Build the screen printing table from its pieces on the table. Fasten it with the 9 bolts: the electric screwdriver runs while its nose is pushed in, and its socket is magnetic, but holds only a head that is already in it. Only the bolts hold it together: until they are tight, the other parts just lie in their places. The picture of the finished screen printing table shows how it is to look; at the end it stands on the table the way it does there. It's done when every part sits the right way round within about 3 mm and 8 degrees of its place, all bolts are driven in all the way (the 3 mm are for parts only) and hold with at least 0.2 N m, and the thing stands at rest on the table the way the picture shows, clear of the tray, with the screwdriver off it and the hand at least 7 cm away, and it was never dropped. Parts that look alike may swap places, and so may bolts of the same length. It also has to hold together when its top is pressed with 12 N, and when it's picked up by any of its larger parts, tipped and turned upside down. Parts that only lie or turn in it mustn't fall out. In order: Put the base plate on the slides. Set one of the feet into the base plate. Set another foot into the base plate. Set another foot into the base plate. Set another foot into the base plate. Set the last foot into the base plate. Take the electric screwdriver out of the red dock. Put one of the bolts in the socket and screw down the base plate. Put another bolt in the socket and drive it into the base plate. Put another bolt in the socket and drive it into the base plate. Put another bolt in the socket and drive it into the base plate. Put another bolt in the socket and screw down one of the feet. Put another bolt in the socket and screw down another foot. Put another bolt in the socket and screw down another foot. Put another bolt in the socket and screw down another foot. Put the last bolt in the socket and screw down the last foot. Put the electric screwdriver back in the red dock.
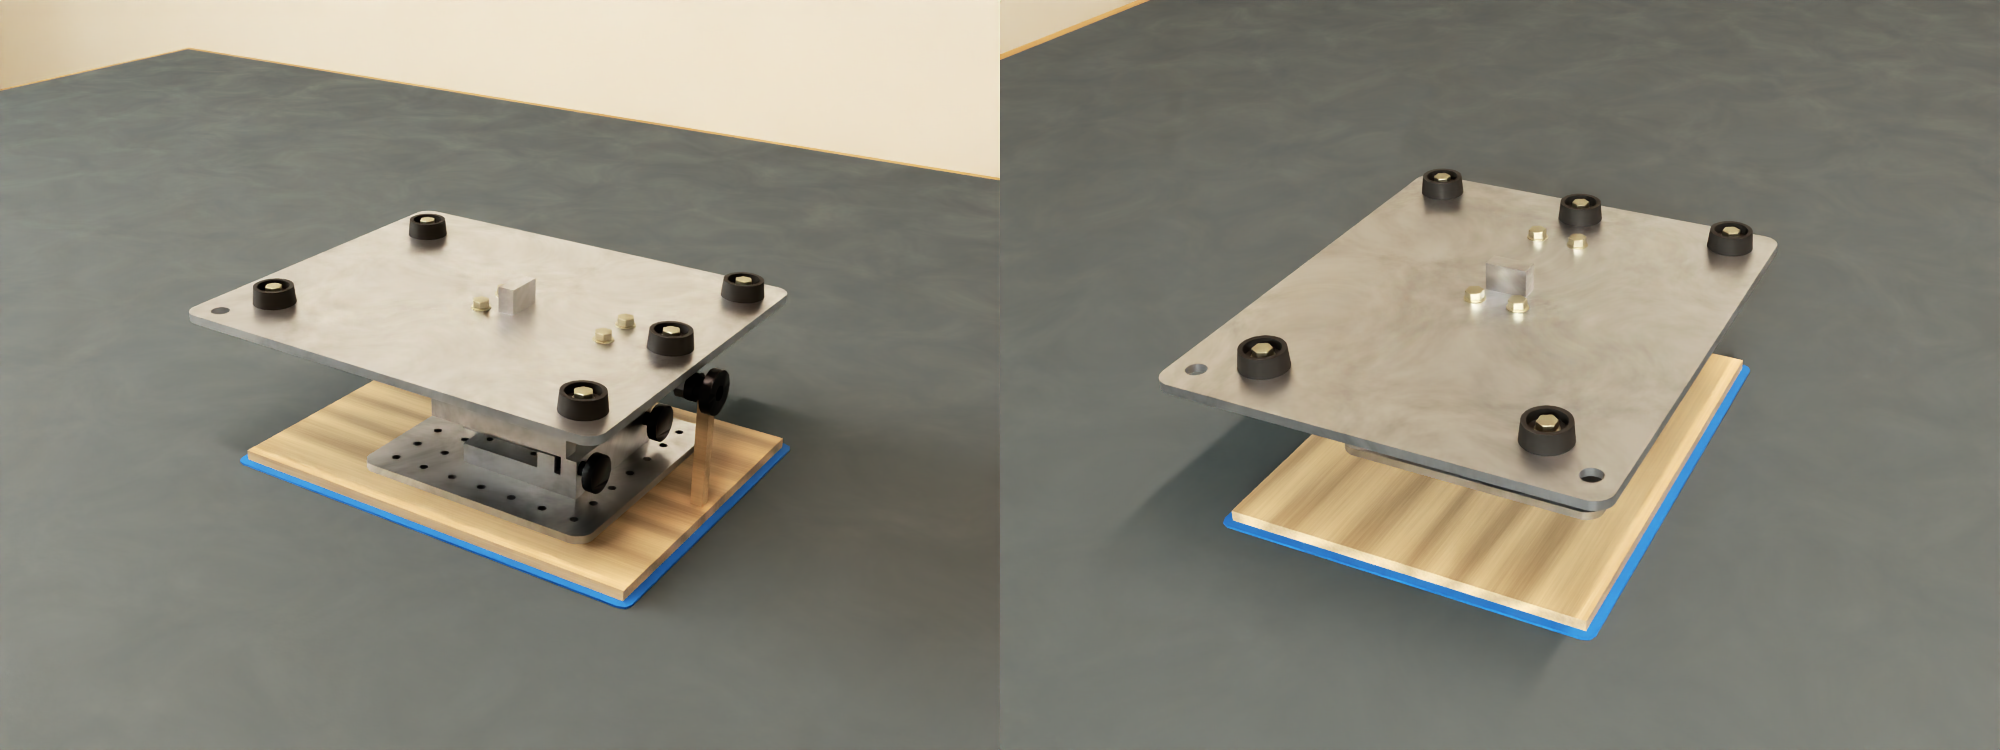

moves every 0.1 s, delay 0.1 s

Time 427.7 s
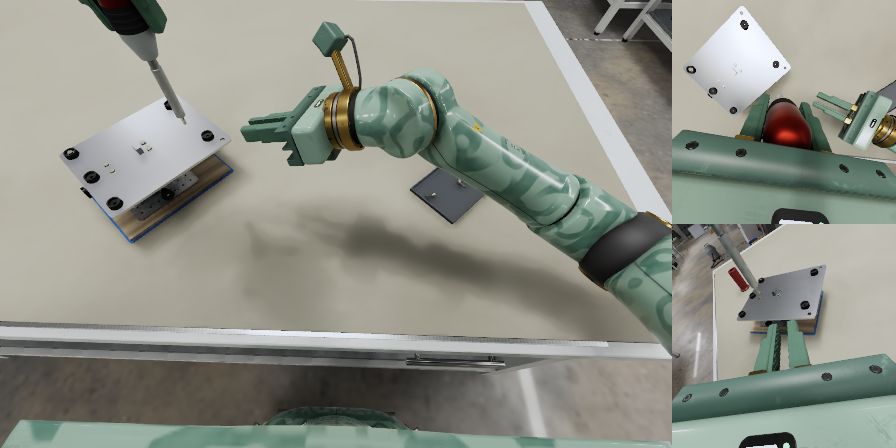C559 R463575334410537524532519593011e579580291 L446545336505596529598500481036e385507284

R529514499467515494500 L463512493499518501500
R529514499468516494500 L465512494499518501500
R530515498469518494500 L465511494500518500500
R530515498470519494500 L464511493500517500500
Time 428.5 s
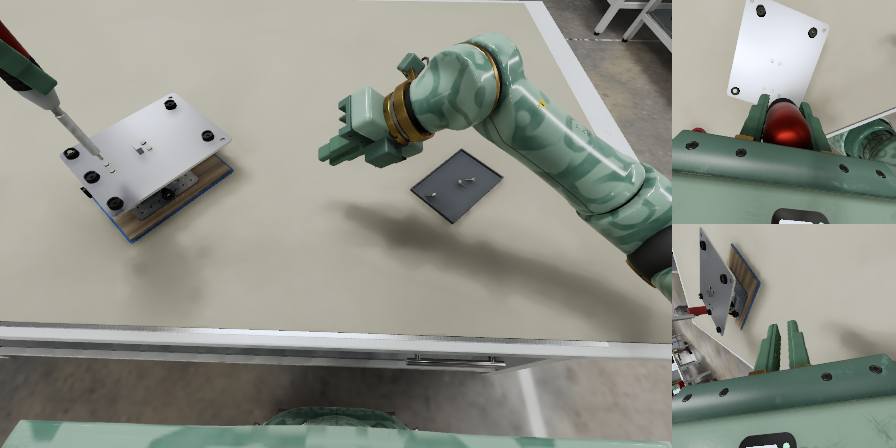C559 R490591337432571518573566518011e589575289 L414557330519596522574501433036e365526263

R531513499476526491500 L480510497501510500500
R530513498477527491500 L489508499501505500500
R530513499479527490500 L495503500500502500500
R530513500480528490500
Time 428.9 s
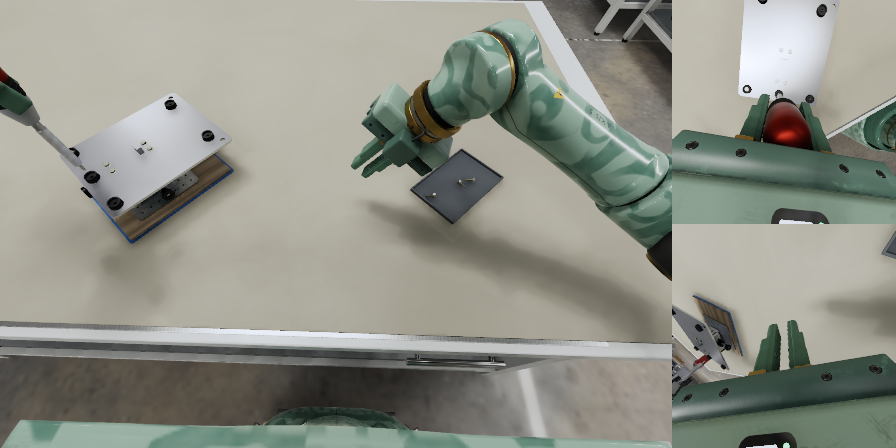C559 R505599338448584514577554465011e593572289 L406562329522595520565501424036e363530257

R530513500482529490500
R531512499483530489500 L501499499
R531511498485530488500
R531511499487530488500
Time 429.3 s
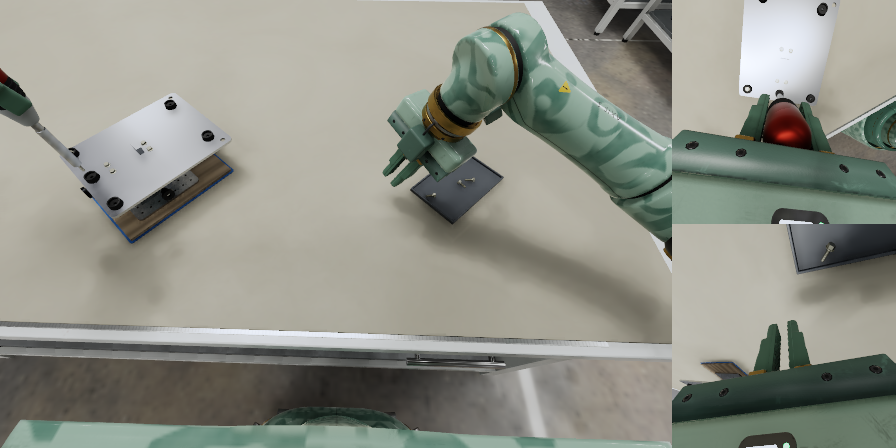C559 R520606338467594509557528423011e595570290 L406562329522595520565501424036e363530257

R531510500488530488500e506487503 L500498499
R529509499490528488500
R523506498493523490500e506487503
R516504498496516493500
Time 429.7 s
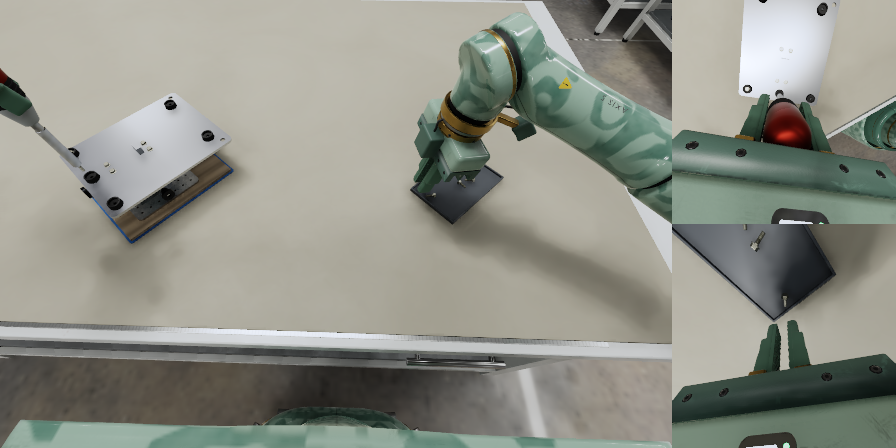C559 R536611336486599504522506403011e598565290 L406562329522595520565501424036e363530257

R509501500498508496500
hold
hold
hold
hold
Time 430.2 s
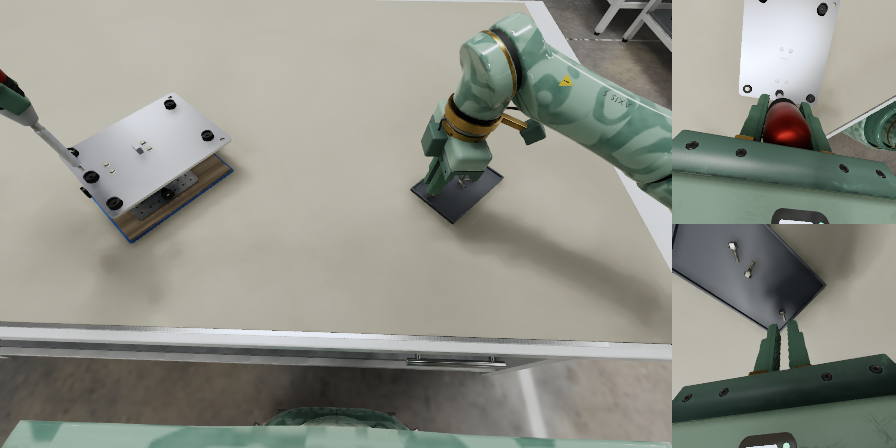C559 R539612336492600502511503401011e599562291 L406561329522595520565501424036e363530257

hold
hold
hold
hold
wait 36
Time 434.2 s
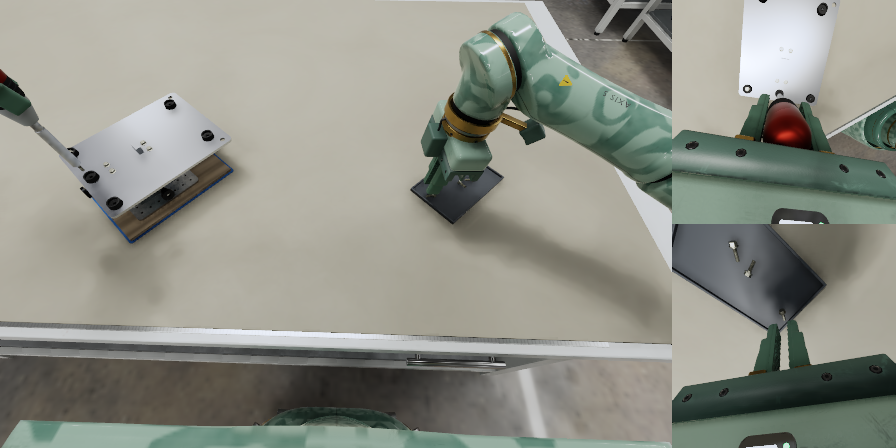C559 R539612336492600502511503401011e599562291 L406561329522595520565501424036e363530257

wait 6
R500500499500500500497 L500499499
R499505498 L501503499
R499510498 L501507499
R499511499 L500508500
